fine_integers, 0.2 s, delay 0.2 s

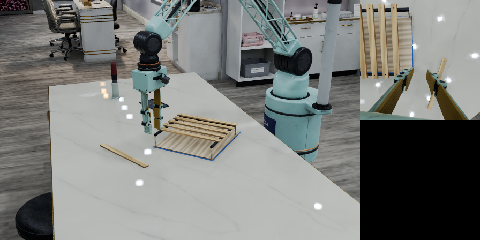R 801 249 122, -2 0 -100, 80 60 -1, 48. Base. Camera 1128 1801 786, -25 -89 -38, -96 28 -1
80095,24875,12185,-13976,-27944,98,4766,0,0,0

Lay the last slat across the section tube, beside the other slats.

88953,24352,9694,-15278,-27439,-59,4765,5,1,-1
